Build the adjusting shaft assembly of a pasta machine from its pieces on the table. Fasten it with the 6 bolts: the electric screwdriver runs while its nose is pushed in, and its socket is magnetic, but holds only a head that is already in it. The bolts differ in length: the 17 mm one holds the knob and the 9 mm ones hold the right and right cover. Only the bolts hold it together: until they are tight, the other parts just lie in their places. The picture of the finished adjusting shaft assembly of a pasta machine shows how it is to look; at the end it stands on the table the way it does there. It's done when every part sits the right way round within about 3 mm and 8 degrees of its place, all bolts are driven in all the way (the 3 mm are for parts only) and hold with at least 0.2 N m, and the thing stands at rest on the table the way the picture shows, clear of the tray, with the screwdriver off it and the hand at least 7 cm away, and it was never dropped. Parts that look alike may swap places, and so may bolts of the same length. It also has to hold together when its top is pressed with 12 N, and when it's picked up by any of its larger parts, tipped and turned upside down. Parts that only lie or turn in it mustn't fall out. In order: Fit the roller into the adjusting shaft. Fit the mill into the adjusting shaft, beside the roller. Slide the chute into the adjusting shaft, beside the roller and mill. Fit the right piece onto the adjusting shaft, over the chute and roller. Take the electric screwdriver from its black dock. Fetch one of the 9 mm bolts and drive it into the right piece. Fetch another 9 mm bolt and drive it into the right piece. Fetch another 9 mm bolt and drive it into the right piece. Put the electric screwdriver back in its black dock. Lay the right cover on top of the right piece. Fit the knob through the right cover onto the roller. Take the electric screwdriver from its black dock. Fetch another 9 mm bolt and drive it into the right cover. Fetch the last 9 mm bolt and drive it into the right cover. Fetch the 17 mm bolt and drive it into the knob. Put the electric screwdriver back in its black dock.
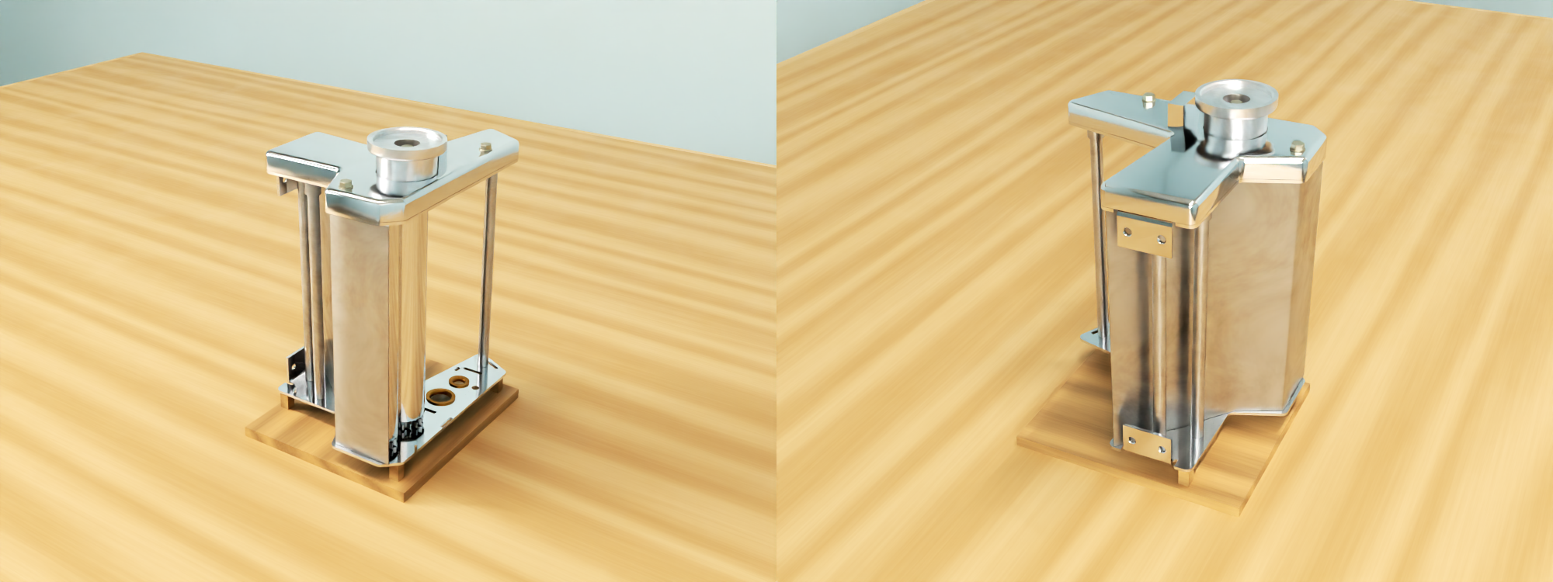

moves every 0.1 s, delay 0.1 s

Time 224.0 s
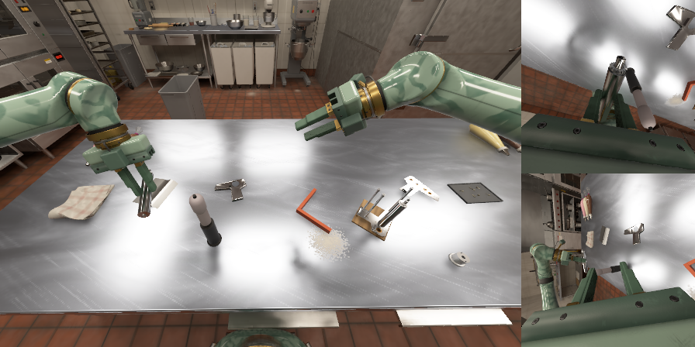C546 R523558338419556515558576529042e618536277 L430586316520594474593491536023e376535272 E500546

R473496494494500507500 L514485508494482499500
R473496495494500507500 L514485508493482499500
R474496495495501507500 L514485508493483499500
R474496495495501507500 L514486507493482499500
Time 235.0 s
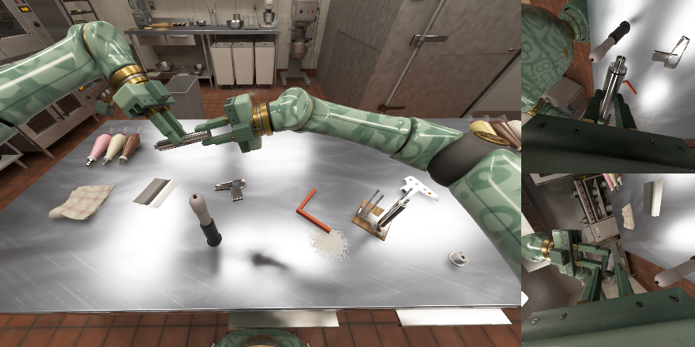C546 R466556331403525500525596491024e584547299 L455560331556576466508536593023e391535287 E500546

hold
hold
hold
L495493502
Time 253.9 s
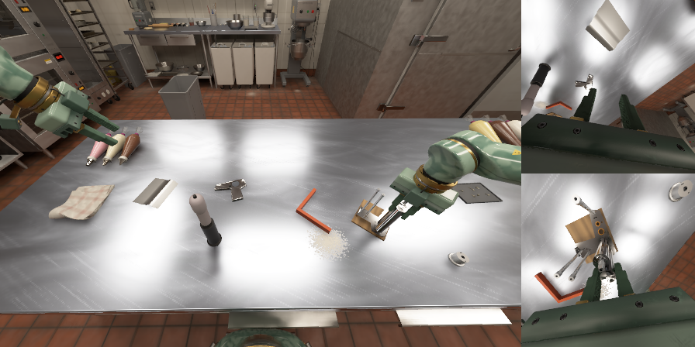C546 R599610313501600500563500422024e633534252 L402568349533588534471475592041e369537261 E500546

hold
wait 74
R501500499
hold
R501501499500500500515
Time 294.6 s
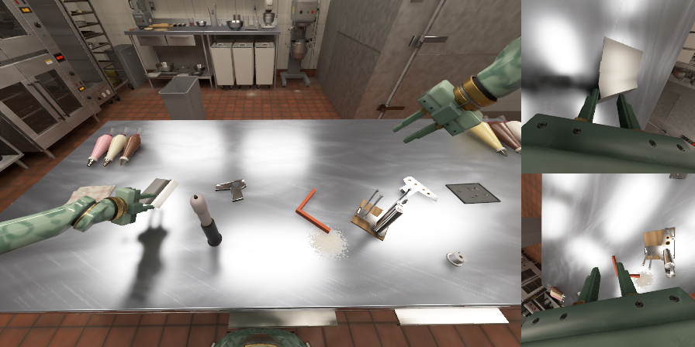C546 R597568349468588534565547440030e629527260 L397637345520571568519430568033e367558250 E500546

hold
L500500499
L500501499
hold
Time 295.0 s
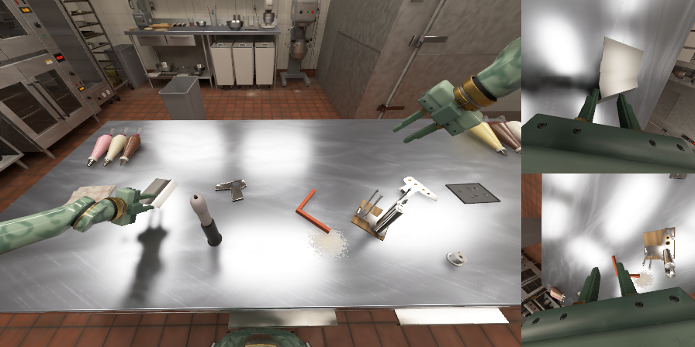C546 R597568349468588534565547440030e629527260 L397638344520571567520430568033e367557251 E500546

hold
L500501500
hold
L500500500
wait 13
L500499501
L501499502
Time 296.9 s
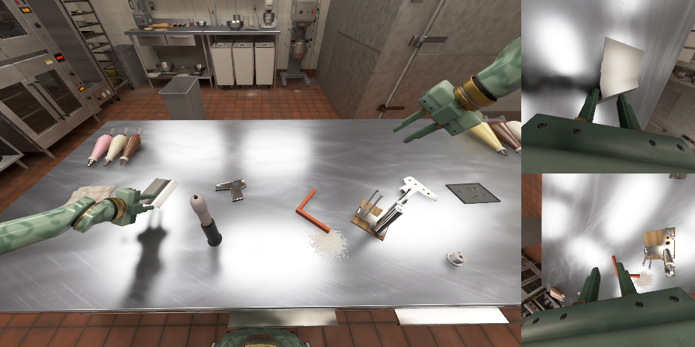C546 R597568349468588534565547440030e629527260 L397638344520571567520430568033e367557251 E500546

L501499503
L501499503
hold
hold
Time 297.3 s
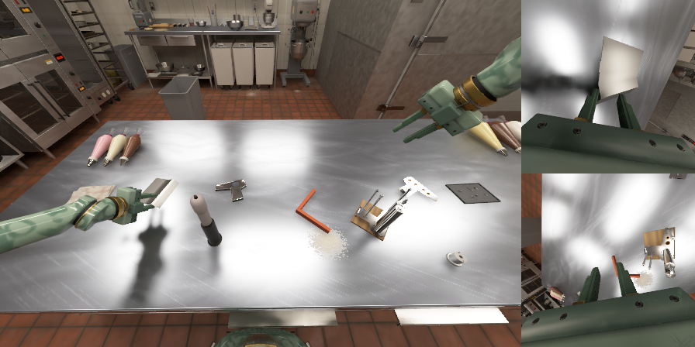C546 R597568349468588534565547440030e629527260 L398638345520571567520430568033e368558251 E500546

L500497500
L501494501
L501490502
L501488503
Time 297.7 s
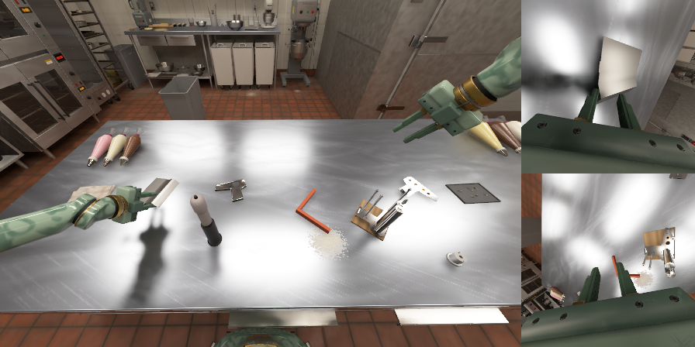C546 R597568349468588534565547440030e629527260 L398636346520571567520430568033e368557251 E500546

L502486505
L503484506
L504482508
L503480510
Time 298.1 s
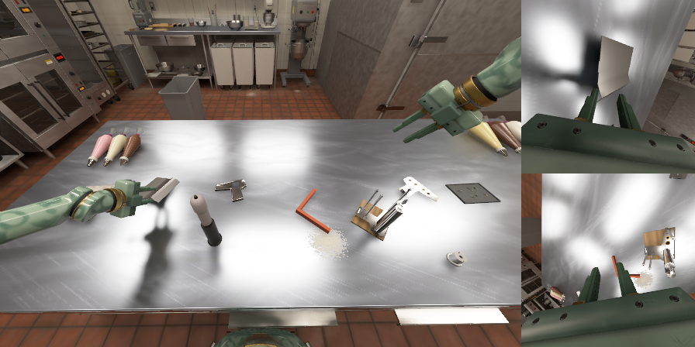C546 R597568349468588534565547440030e629527260 L399630348520571567520430568033e367555252 E500546

L504479512
L504480513
L504482513
L504483514
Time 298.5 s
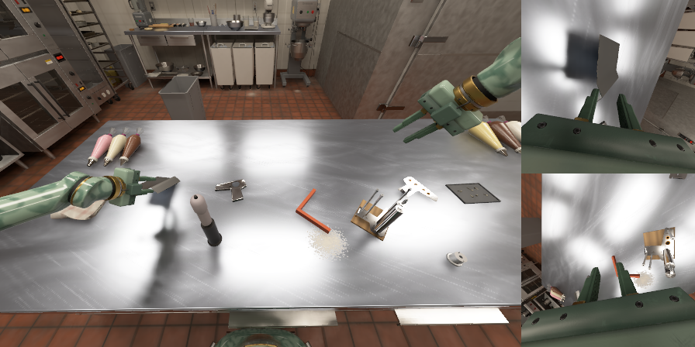C546 R597568349468588534565547440030e629527260 L401622353520571567520430568033e367553253 E500546

L505485515
L504489515
L503495512501500500493e504498510
L502503506
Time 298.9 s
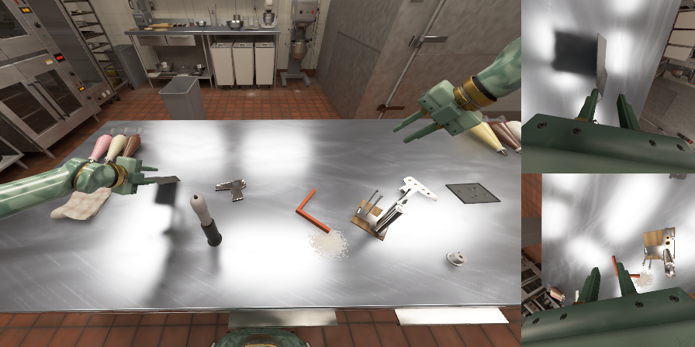C546 R597569349468588534565547440030e629527260 L403617359521571567520430568033e369552257 E500546

L500507501500500500483
L498509495
L498506494
hold
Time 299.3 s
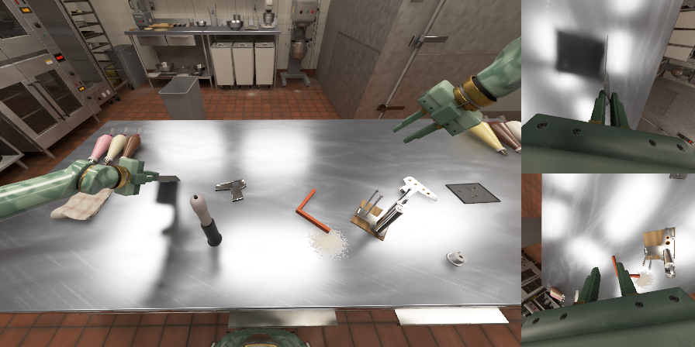C546 R597569349468588534565547440030e629527260 L402620359521571567520430568009e370553259 E500546

L500500499
hold
L500499500500500500491
L500499500
hold
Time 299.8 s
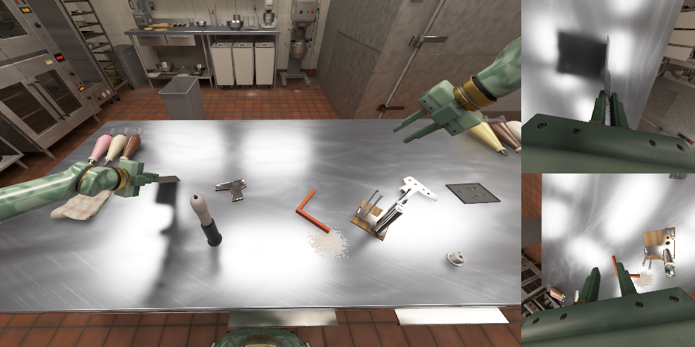C546 R597569349468588534565547440030e629527260 L402620359521571567520430568008e369553258 E500546

hold
hold
hold
hold
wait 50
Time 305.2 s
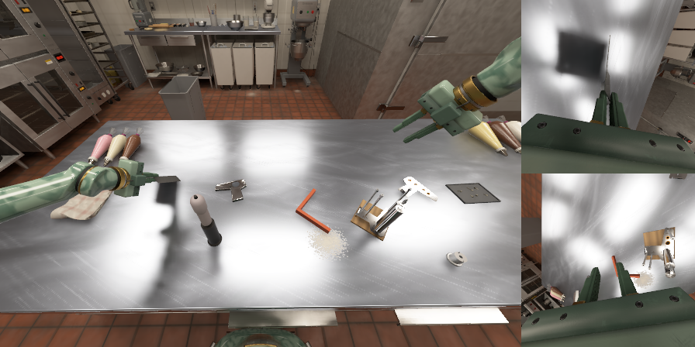C546 R597569349468588534565547440030e629527260 L402620359521570568520429568006e369553258 E500546

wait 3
R498499499500500501500 L500497499
R492499498500499504500 L500488499
R485498496500497508503 L503477499500501499500
R480496495500496511500 L511467497501503497500
R476495494500496513493 L522464494501507494500
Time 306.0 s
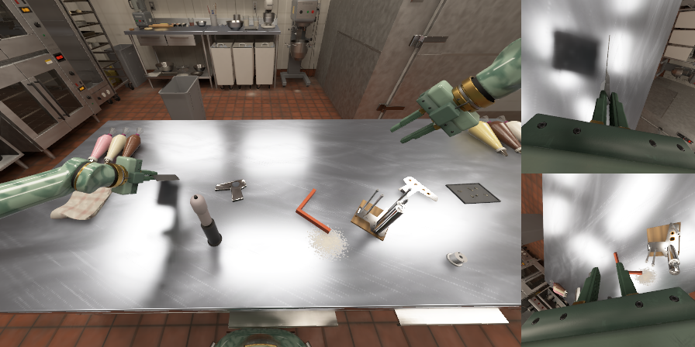C546 R595568348464587534563549440030e630528259 L402617359521571567520430568006e369551257 E500546

R473495493499496514500 L533467490501511491500
R473495493499495514493 L540471488501513489500
R472494493499495515500 L543473488501514488500
R472494493500495515500 L544473489502515487500
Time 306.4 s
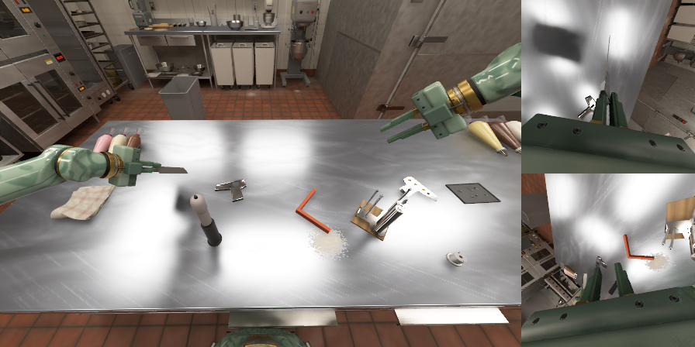C546 R583566346445578530556561444024e630530260 L415602355538567564520427565006e367548255 E500546

R473494492500495515500 L546472487502514487500
R473494492500495515500 L547472486502514488500
R473494493499495515500 L547471485502514488500
R473495493499495515496 L546470485502514487500e504501509
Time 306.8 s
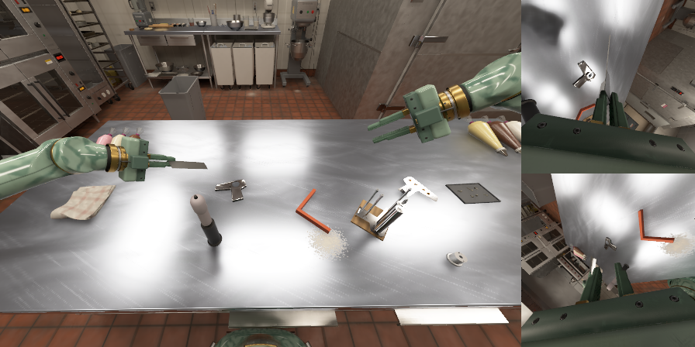C546 R572564343429566525547571447024e630534260 L432592350559558556520423560006e367548256 E500546

R474494493499495515500 L545470485502514487500
R474493492499495515496 L545470485502514487500
R474493493499495515500 L543470485502514487500
R473494493499494515500 L541470485503514487500
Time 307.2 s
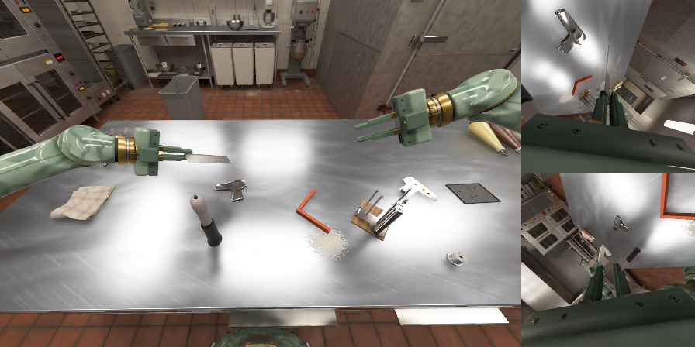C546 R561562341415549519534579449019e629538261 L451580344578545543517418555006e370550260 E500546

R474494492500494514500e496507507 L541471484503513487500
R475493492500495514497 L542472484502513487500
R474493492499495515500 L543471484502513487500
R474494493498495515500 L542471484502513487500
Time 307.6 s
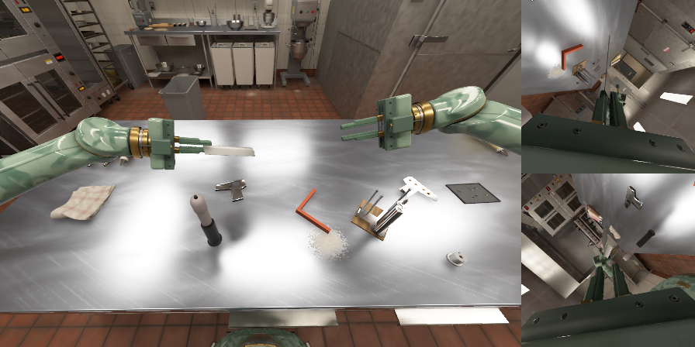C546 R548559338405528511520585451016e628541264 L471566337594526525511413549006e374554266 E500546

R476494493499495514500 L541470484503513487500
R478494493500495513500 L538471484503512487500
R482495493499496511500 L531475487502510489500
R487497495499497508503 L522482492501507492500
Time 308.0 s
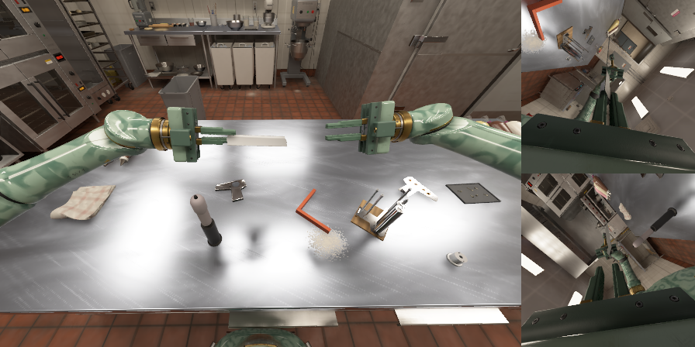C546 R539557335401510504507587450016e625547268 L487556331599509509504411545006e383560275 E500546

R493498497 L511490496501504496500
R498499499500500502495
R500499499 L500499499500500499500
hold
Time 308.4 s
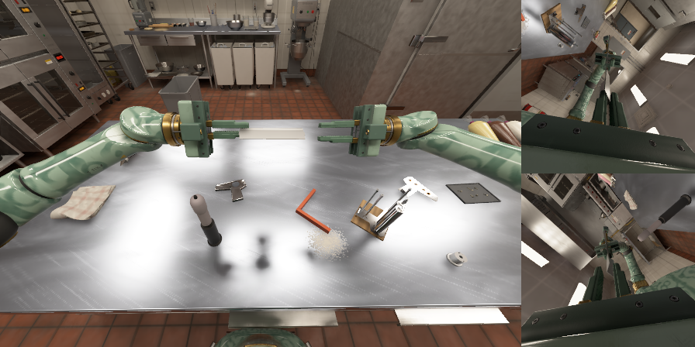C546 R534555334400500500500587450014e623550270 L495549328600500500500410543006e387563279 E500546

hold
hold
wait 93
R497500499500499500500
R488501499499498501500
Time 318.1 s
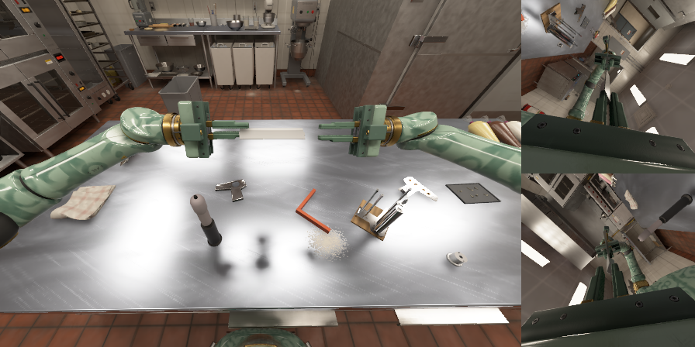C546 R534556334400500500500587450014e623550270 L495549328600500500500410544006e387563279 E500546

R480501500497498501500
R478501500497499501500
R480501500
R482500499
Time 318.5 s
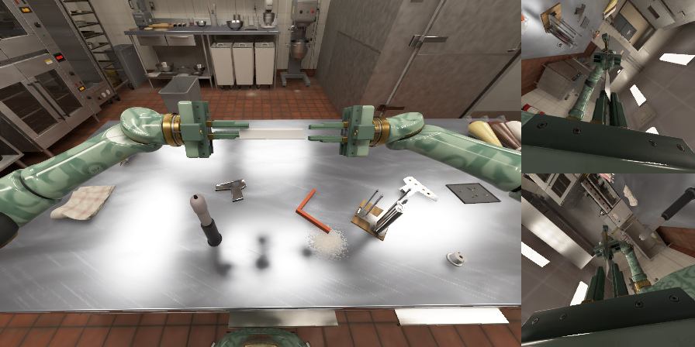C546 R528556334400499498500585448014e620551273 L495549328600500500500410544006e387563279 E500546

R484499499500500501500
R485498499
R487498499500500500500
hold
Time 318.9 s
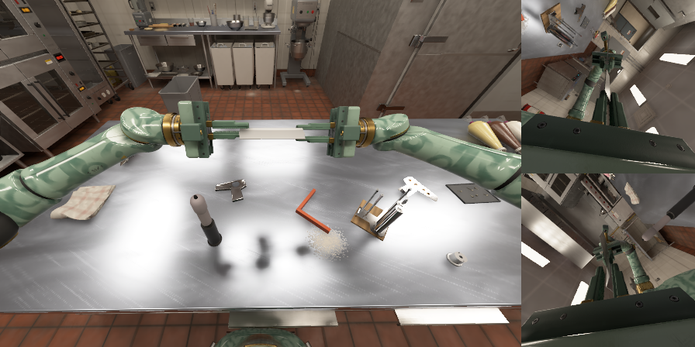C546 R520556334400498498499585447014e618552276 L495549328600500500500410544006e387563279 E500546

R498500499
R500500499500500500486
hold
hold
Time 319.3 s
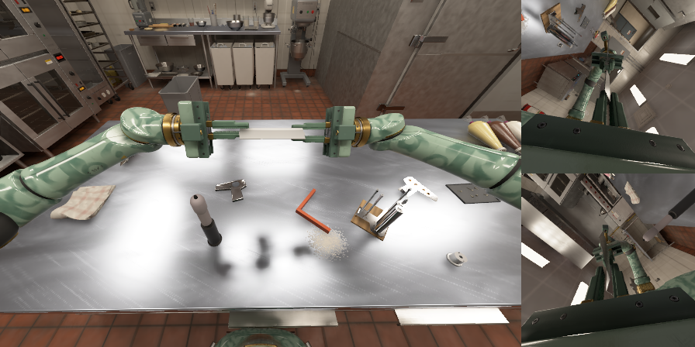C546 R518556334400498498500585447014e617552277 L495549328600500500500410544006e387563279 E500546

hold
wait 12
L500499499500500500514
L500499499500500500512
hold
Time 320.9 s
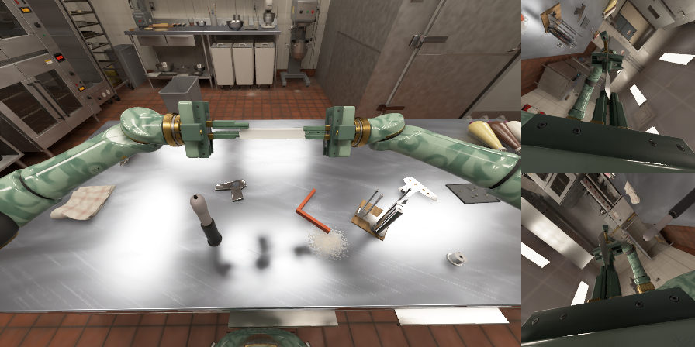C546 R518556334400498498500585447001e617552277 L495549328600500500500410543017e387563279 E500546

hold
L498500499
L489500500
L478500500
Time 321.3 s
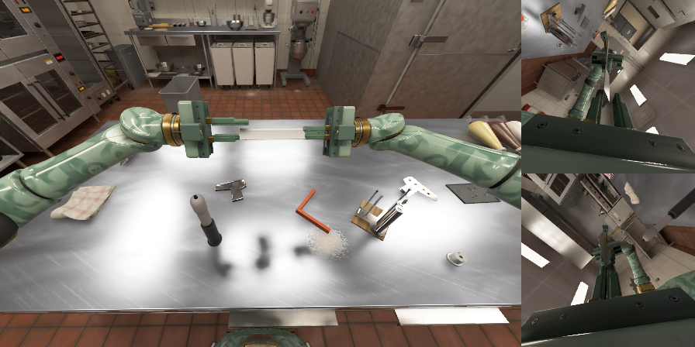C546 R518556334400498498500585447001e617552277 L494549328600500500500410544018e387563279 E500546

L469500500
L464500500500500501500
L461502503500498505500
L460505505500496510500
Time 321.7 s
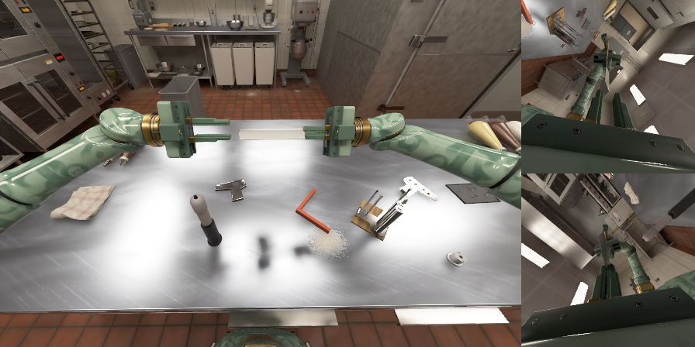C546 R518556334400498498500585447001e617552277 L484550328600500500500410544018e381562273 E500546

L461508507500495514500
R501499499500500499500 L463510508500494516500
R507500498502500496500 L464509509499494516500
R514500497504500492500 L464509510499494517500
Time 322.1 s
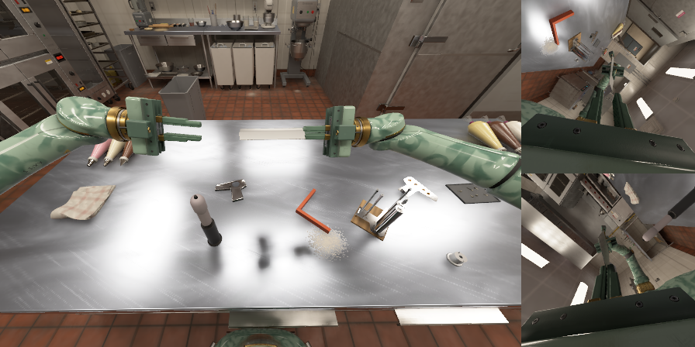C546 R518556334400499498500585447001e617552277 L466553331598518508513411544018e374554266 E500546

R521500495506500487500 L464509510500494517500
R525501494508499484500 L462509510500493517500
R527501495508498483500e511475489 L461508510499493517500
R528501496508498483500 L461509511499493518500
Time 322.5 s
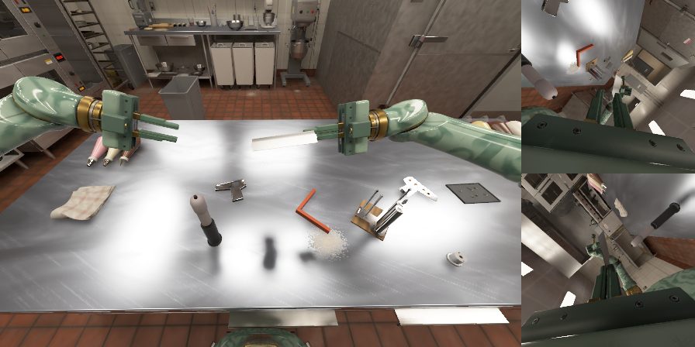C546 R525557332401514498513587453001e621545273 L452557335591538515528416546018e370547262 E500546

R528500496508497483500 L461510511500494518500
R528500495508497483500 L462509510500494517500
R528500496507497482500 L462509509500493517500
R529500496507496482500 L462509508500493518500
